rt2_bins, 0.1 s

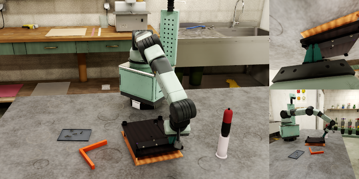R 341 393 85, -34 -34 -88, 70 -71 0, 6. Camera 1141 840 712, -71 -58 -40, -63 78 0

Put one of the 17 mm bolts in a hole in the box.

0 128 128 128 128 128 128 255
